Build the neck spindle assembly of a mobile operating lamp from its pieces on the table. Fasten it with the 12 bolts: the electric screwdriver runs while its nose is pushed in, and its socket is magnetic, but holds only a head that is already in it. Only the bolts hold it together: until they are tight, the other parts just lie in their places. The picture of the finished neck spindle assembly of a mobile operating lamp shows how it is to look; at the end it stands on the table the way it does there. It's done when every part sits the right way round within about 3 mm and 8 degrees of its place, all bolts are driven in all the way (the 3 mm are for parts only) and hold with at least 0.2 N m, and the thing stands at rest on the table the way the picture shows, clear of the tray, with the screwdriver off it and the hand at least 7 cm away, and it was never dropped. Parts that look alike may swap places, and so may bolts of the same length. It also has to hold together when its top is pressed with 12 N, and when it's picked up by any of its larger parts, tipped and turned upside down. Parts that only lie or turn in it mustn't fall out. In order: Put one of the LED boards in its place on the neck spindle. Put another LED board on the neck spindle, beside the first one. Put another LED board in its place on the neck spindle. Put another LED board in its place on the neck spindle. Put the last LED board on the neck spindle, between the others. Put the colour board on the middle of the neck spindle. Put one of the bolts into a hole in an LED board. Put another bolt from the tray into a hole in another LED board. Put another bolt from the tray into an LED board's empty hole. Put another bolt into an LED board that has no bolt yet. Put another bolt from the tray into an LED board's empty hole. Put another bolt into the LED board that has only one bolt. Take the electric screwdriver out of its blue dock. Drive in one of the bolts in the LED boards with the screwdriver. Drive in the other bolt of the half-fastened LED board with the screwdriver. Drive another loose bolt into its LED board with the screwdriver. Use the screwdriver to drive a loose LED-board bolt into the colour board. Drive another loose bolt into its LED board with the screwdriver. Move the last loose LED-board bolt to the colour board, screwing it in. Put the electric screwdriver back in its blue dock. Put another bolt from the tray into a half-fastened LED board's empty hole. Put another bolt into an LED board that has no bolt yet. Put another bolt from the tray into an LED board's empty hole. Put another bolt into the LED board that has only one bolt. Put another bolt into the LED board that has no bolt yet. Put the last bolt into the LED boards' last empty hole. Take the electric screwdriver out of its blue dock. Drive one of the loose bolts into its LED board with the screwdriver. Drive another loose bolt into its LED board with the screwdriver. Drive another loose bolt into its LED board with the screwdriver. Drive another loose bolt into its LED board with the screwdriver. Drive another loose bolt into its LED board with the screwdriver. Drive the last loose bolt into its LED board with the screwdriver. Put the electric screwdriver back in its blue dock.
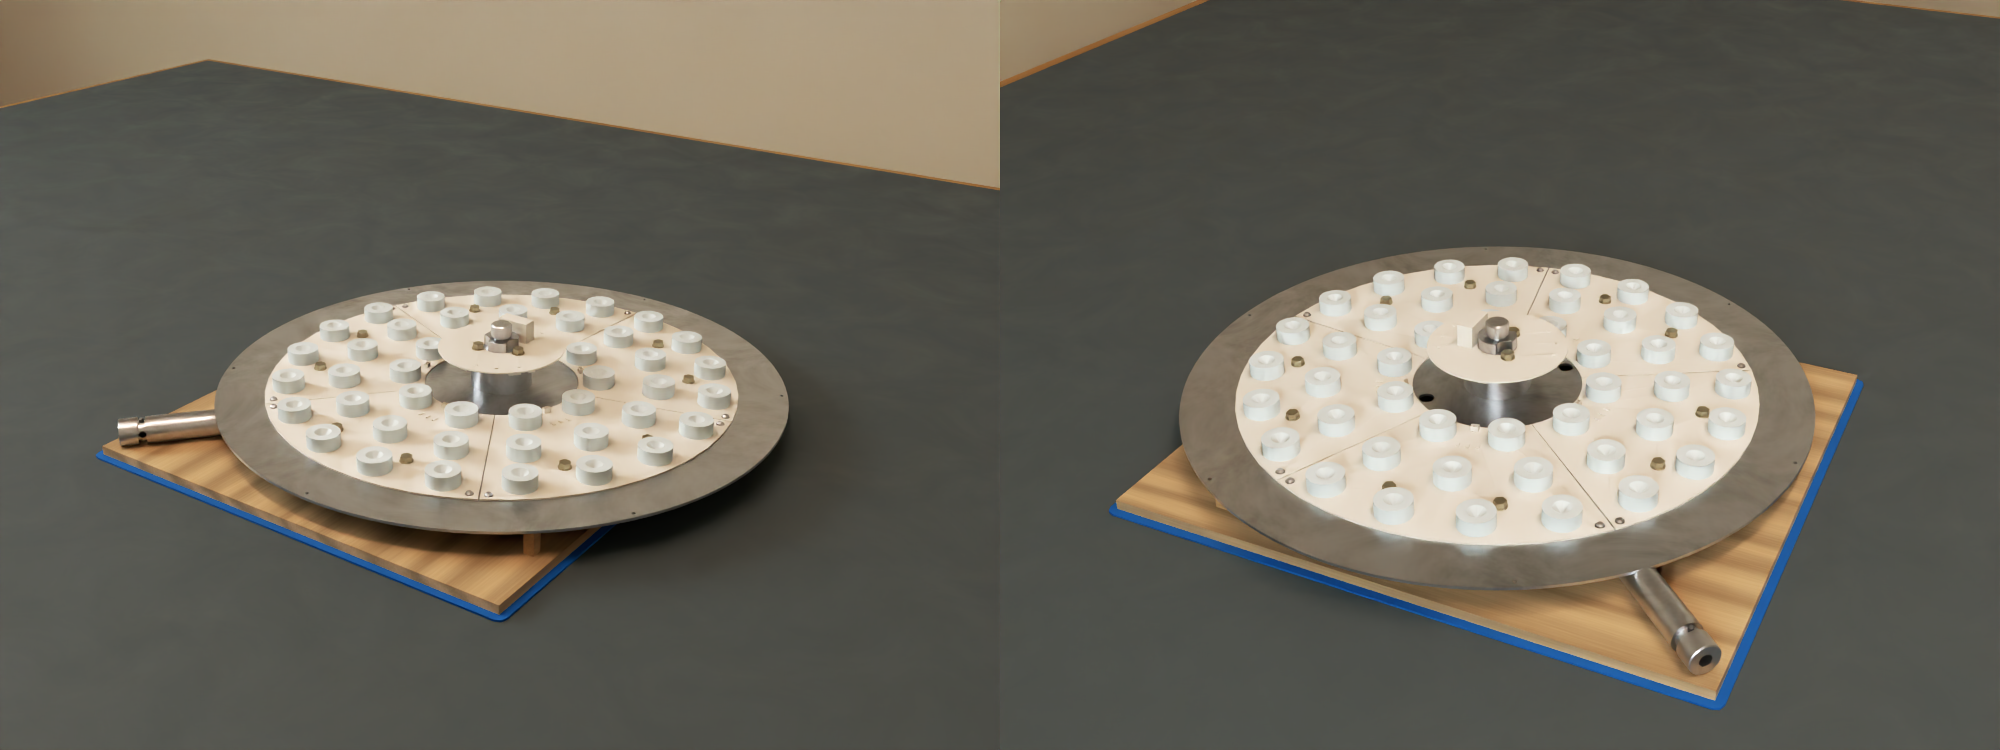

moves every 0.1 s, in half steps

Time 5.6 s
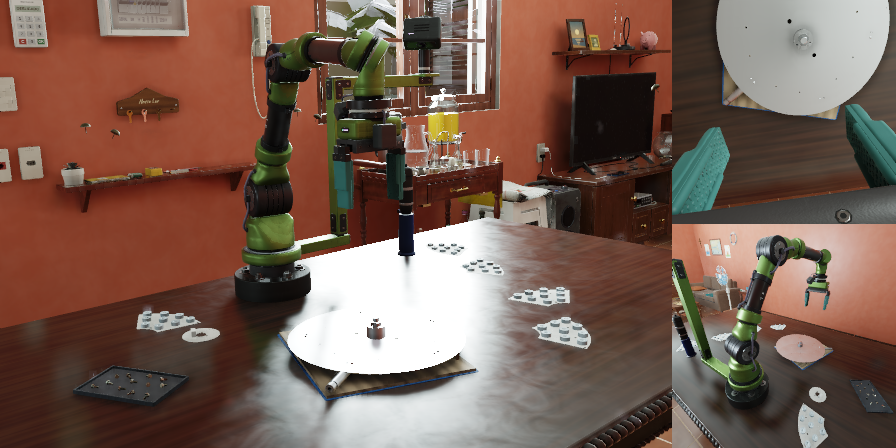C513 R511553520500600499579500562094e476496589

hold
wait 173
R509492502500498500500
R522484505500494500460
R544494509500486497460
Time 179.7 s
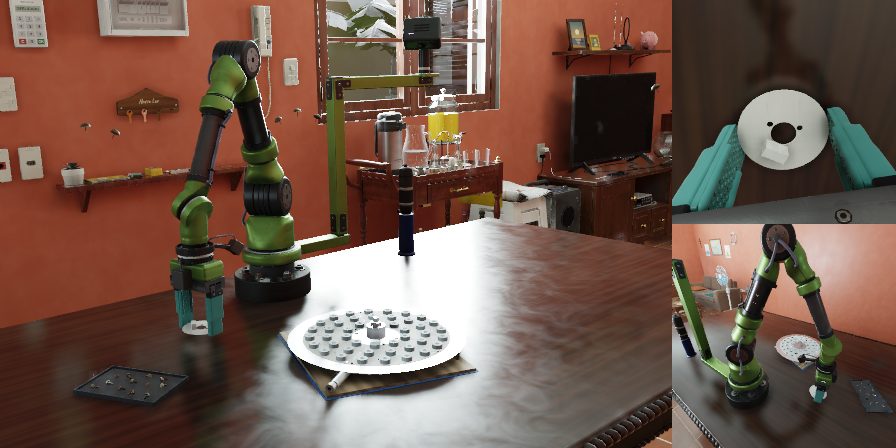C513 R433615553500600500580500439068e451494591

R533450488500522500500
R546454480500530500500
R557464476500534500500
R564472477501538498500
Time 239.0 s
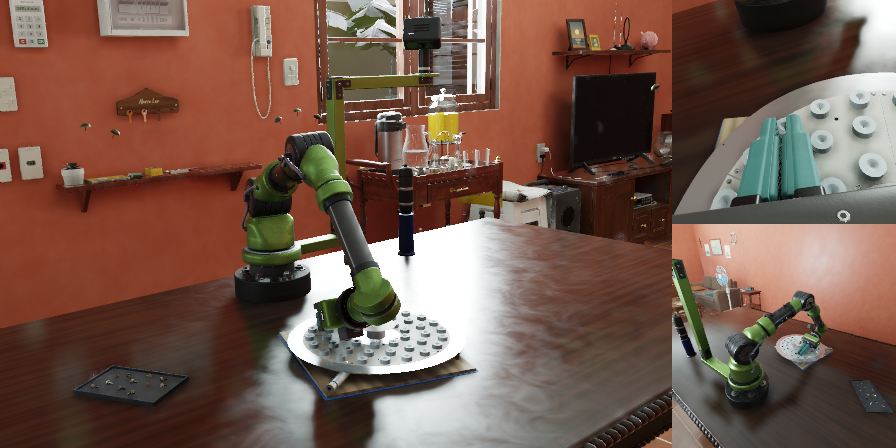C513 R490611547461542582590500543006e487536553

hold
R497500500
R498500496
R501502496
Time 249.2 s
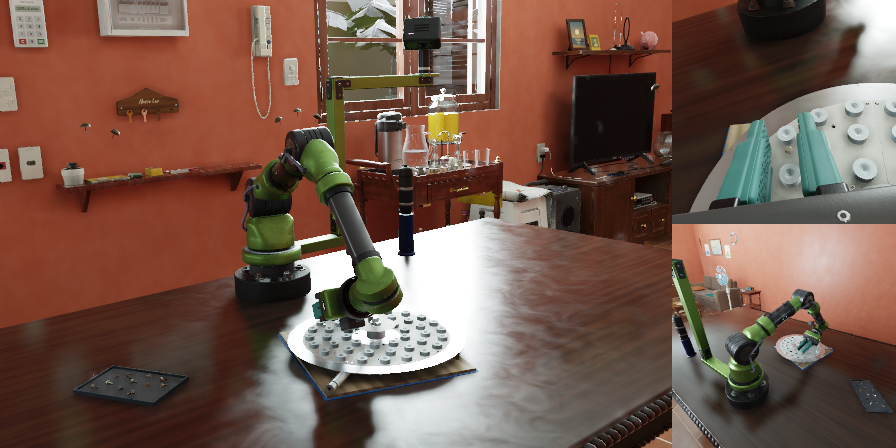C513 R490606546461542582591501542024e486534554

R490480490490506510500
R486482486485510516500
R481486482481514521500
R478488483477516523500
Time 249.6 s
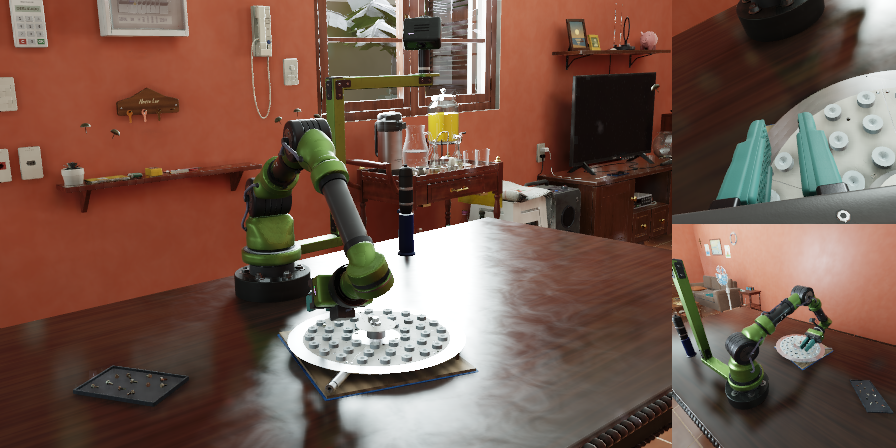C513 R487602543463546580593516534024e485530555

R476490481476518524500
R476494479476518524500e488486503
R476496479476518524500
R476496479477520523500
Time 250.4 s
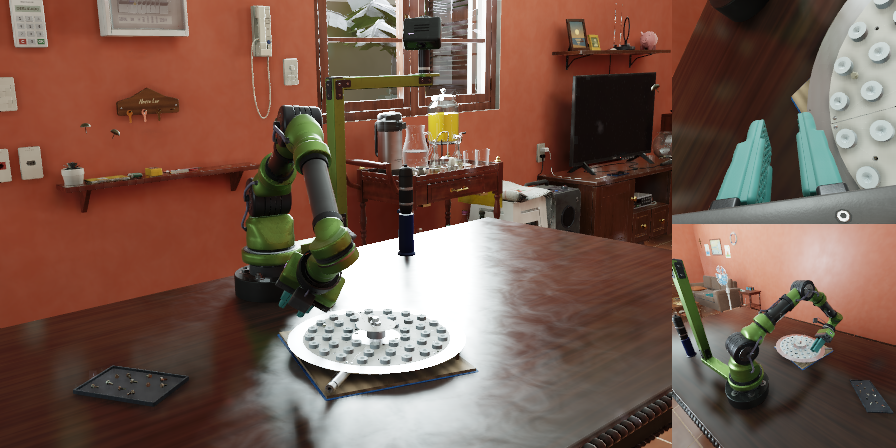C513 R477600534467560572586552496024e482524558

R475498480478524521500
R476500479477524520500
R476500479477524520500
R475502480480524520500
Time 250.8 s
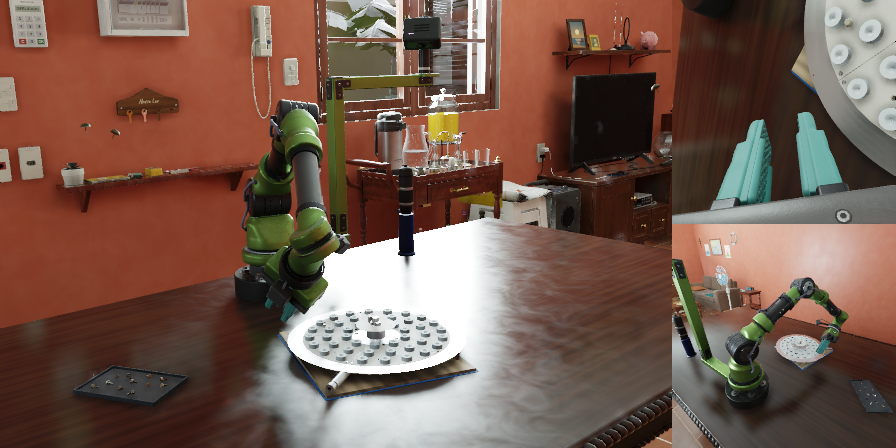C513 R471599529470568567572562469024e481522558

R475504480480524520500
R475504480478526518500
R475504480478526518500
R474502482479528517500
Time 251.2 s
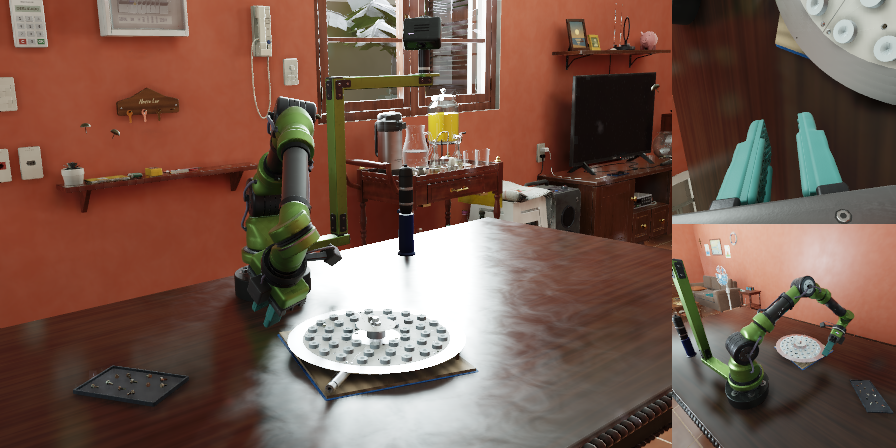C513 R466600525472574561554565446024e480521559

R475502480479528517500
R475502480479528517500
R475504480480528515500
R475506480480528515500
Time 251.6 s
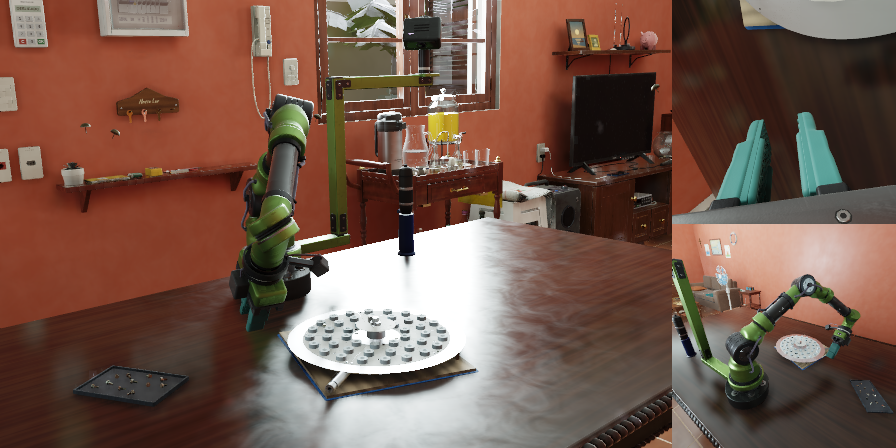C513 R460601521475580555532560427024e478521559

R475506477480530515500
R475502480482530514500
R475502480482530514500
R472504481482532514500
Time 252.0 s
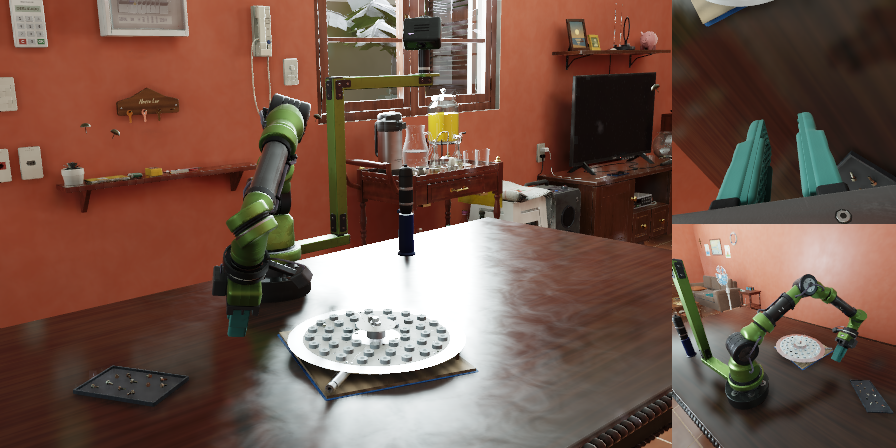C513 R454602516478585548507551414024e477521558

R472506481483532512500
R472504481483532512500
R472504481481532511500
R472504483481532511500
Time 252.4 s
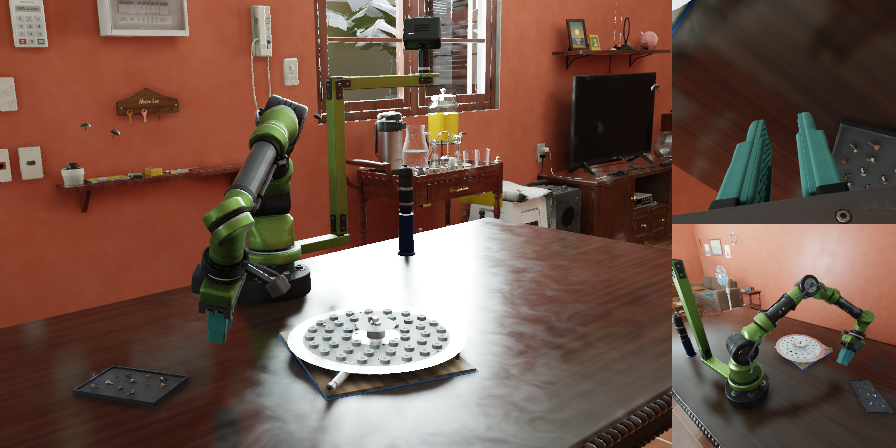C513 R448603512482589542481539410024e475521557

R472504483483532509500
R472504481484532508500
R470506479485534509500
R472508481484534508500
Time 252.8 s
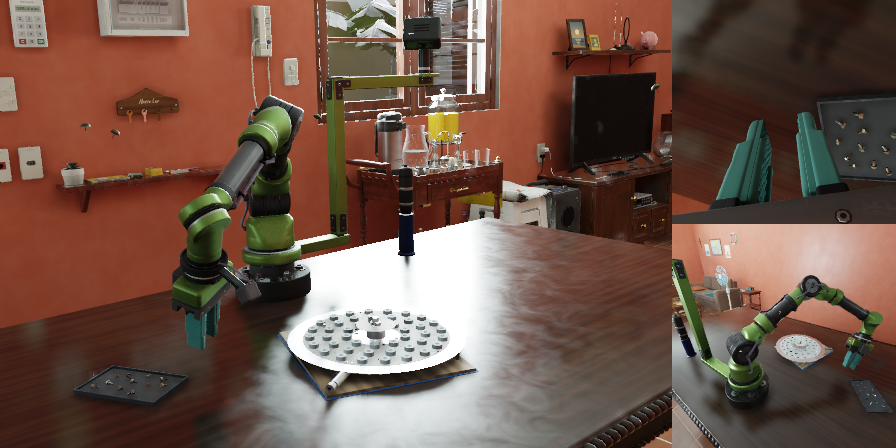C513 R443604508485592536459527413024e473522556

R472508481484534508500
R472506481485534506500
R471508482485534506500
R471510482485536506500
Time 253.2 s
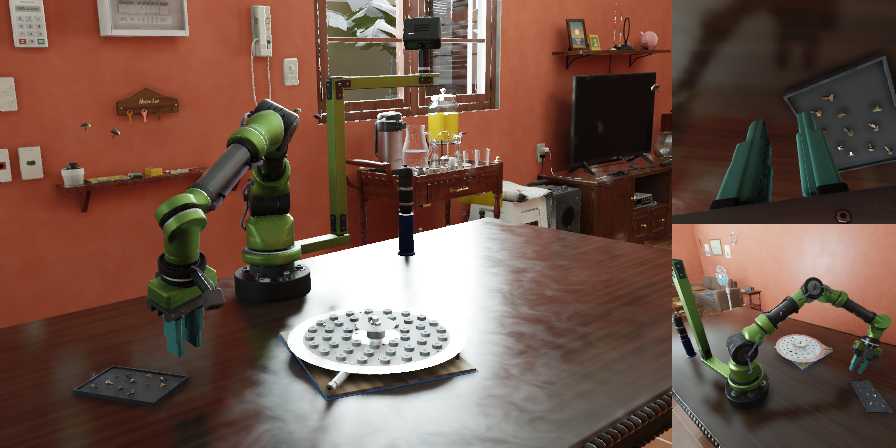C513 R436605504489596527434513426024e471524555

R471512482486536504500
R471512482486534504500
R470512484485536503500
R471516482486536502500
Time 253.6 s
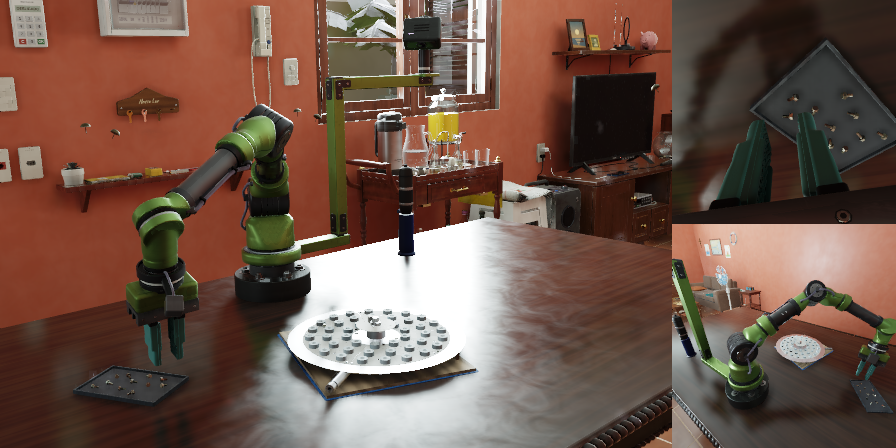C513 R430608500492598521418505443024e468526553

R472518483489532501500
R476516486490528500500
R483518489492524501500
R488522493494516501500
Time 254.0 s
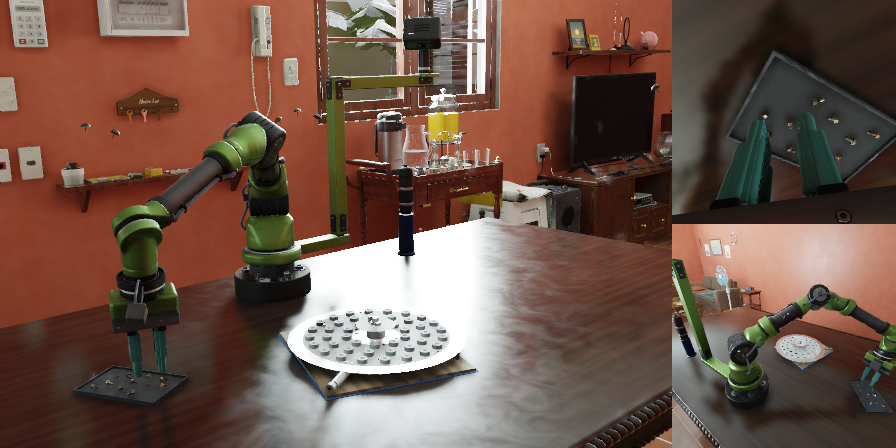C513 R424612497496599513406500467024e465529551

R494518498497508500500
hold
hold
hold
hold
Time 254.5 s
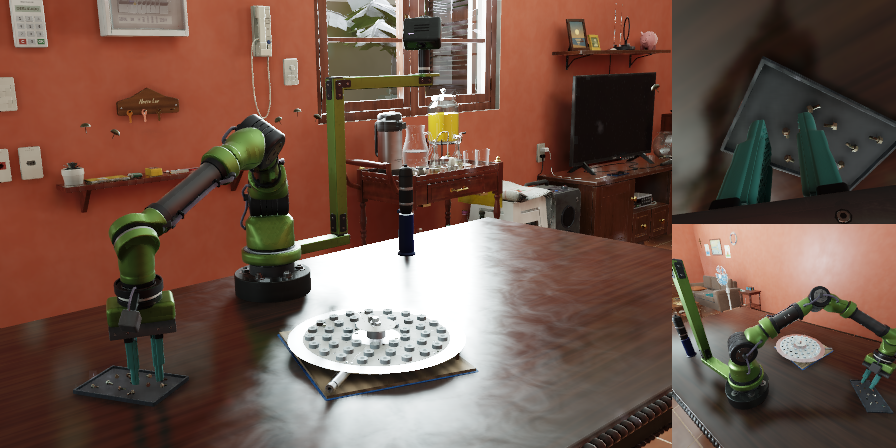C513 R423614496496599512405500470024e464530551

hold
R500500500500502500500
hold
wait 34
R500502500500498500486
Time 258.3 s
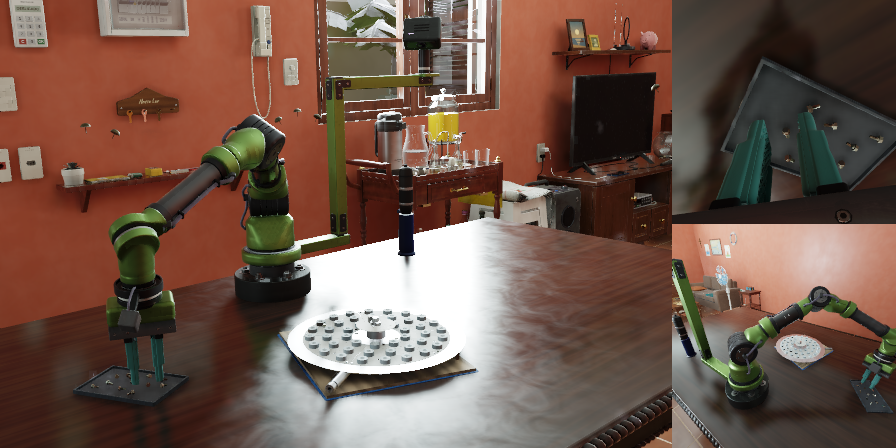C513 R423614496496599512404500471024e464530551

R501506498
R501510498500498500500
R500510500
R499508502500498500500
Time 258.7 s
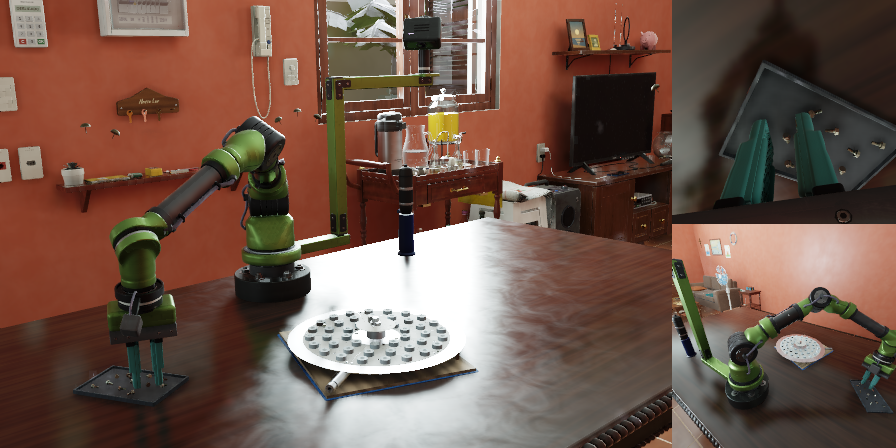C513 R423616496496599512405500469013e464531550

R498508499
R498508499
R500508500
R502508501
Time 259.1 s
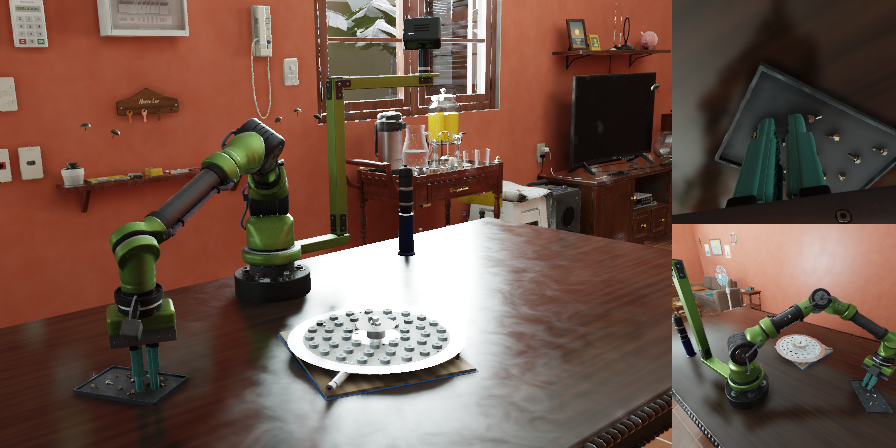C513 R423618496496599512405500469010e464532550

hold
R503504500
R501504498
R500504500500500500490
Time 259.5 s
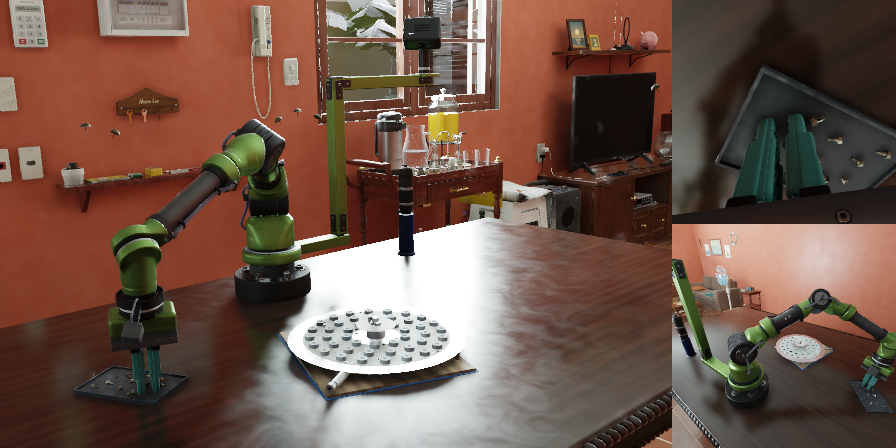C513 R423619496496599512405500469010e464532550

hold
hold
hold
hold
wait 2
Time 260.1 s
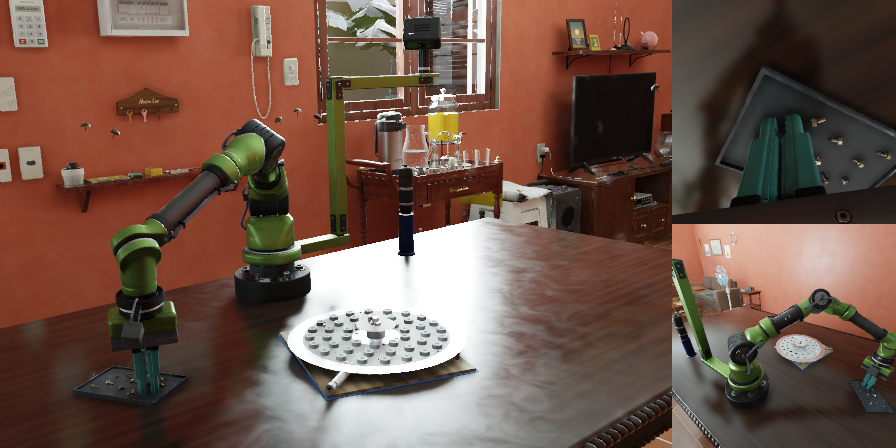C513 R423619496496599512405500469006e464532550

hold
hold
hold
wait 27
R502498501500500500500
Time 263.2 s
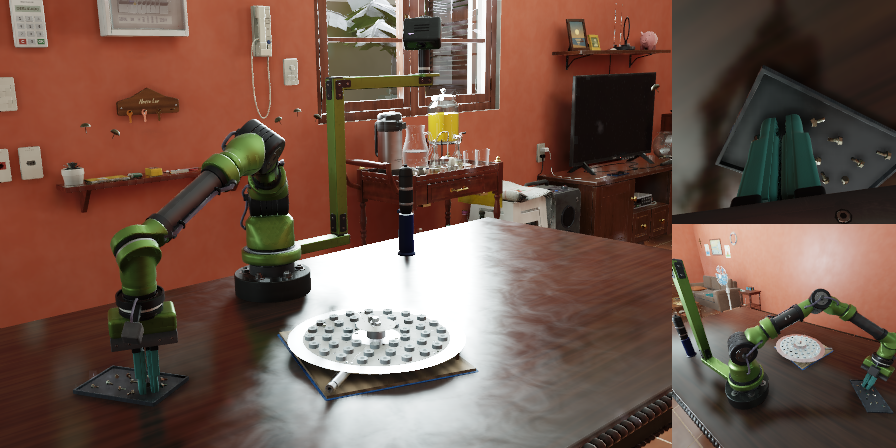C513 R423619496496599512405500469006e464532550

R502484501
R513468500497498498500
R536456500486498492500
R557454502479496488500
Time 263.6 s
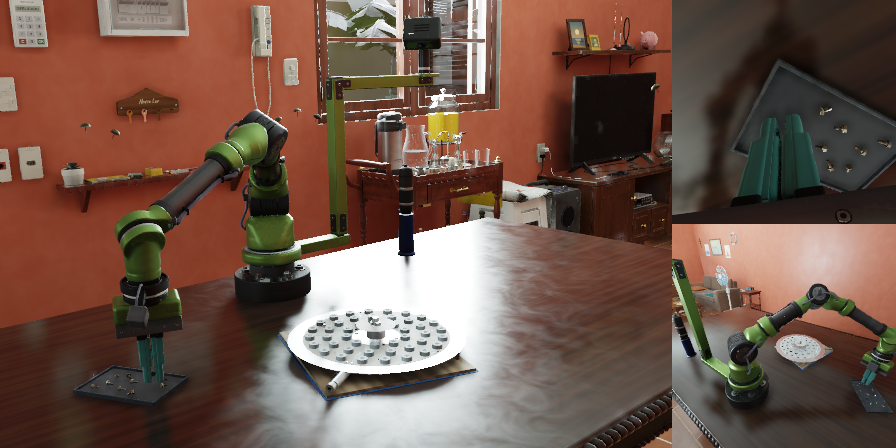C513 R427613496499600507405501468006e466526553

R576462501474494485500
R587472500472494481500
R588476501469494481500
R589480504468494482500e503444558
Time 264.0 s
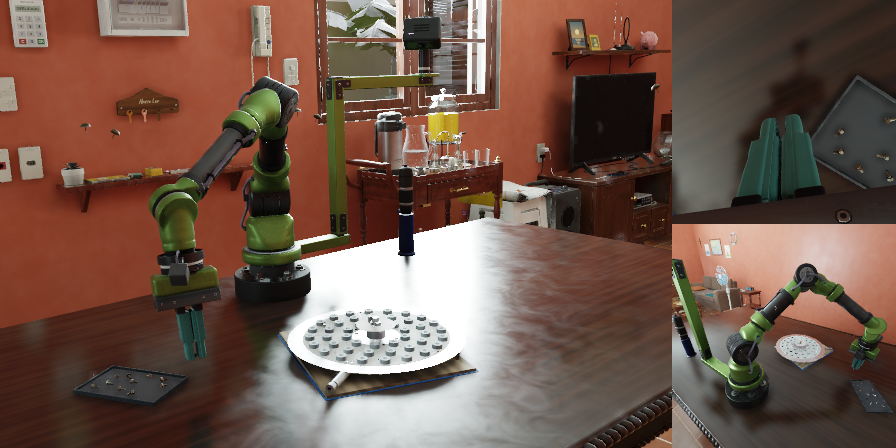C513 R442606496510599489407505464006e471512565

R586486507470492484500
R587490510470492484500
R590490512468494482500
R589488514468494482500
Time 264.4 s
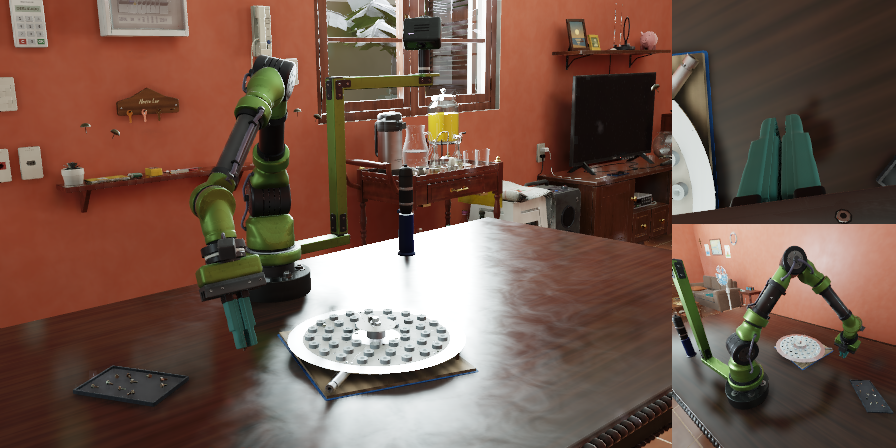C513 R465603498525590464410507457006e470502576

R586488514468494482500
R583490514470494484500
R575492511470496487500
R571494510471496488500e511496509
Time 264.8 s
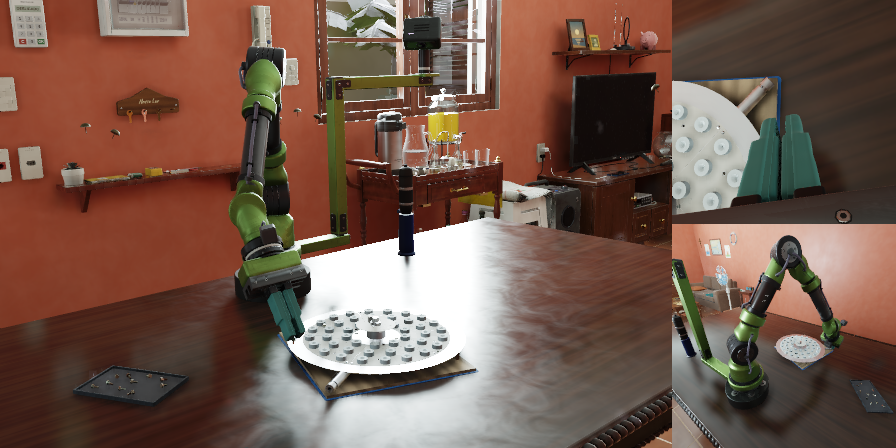C513 R483601501536576446413506451006e466498582

R573496511470496487500e537504501
R580496512468496485500
R582502516466496486500
R580508517467498487500
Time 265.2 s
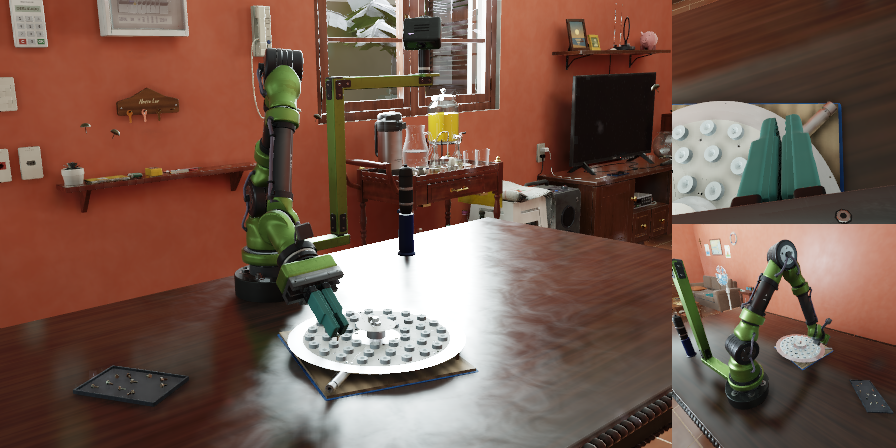C513 R500601505545557432415504447006e476500582

R567514515470498489500
R553518511473498492500
R535522510482498494500
R522524507491500495500
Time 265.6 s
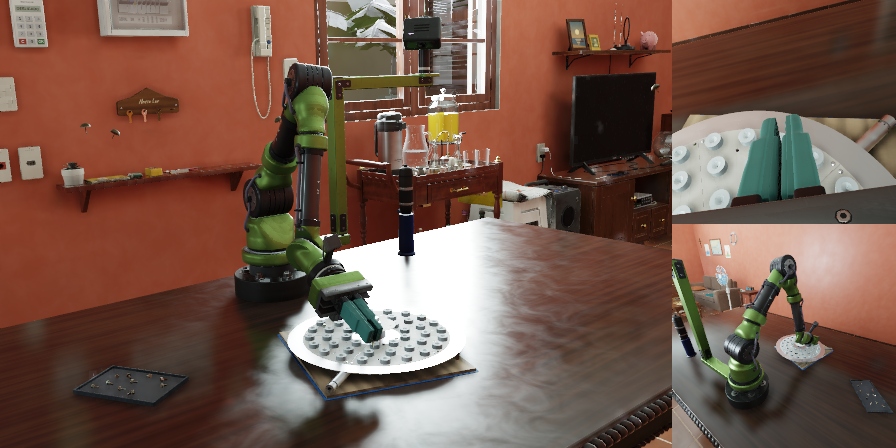C513 R512605508549541423416499446006e487507576

R510516503
R504506501497500500500
hold
hold
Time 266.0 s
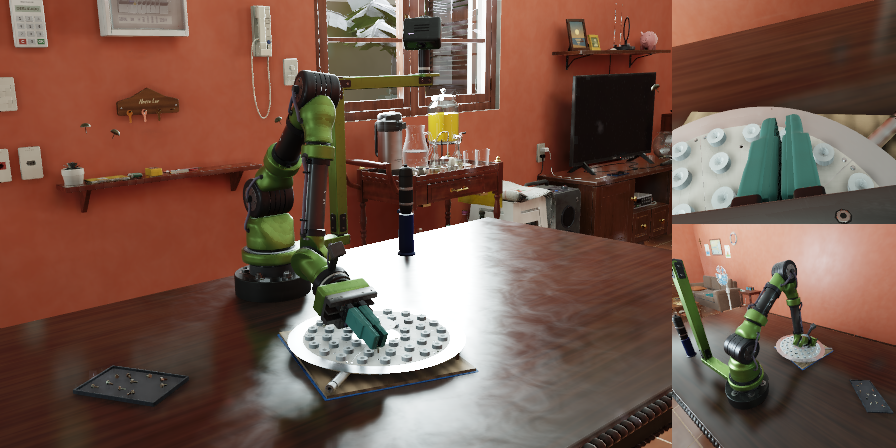C513 R513607508549539422416499446006e490510574

hold
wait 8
R500504500
R497506500
R497506500
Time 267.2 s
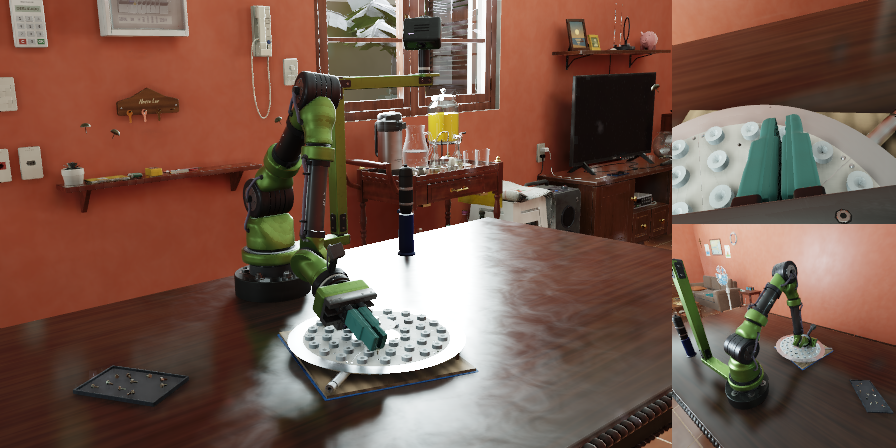C513 R513608508549539422416499446006e490510574

R499506502
R500506500
R500506500
R500506500
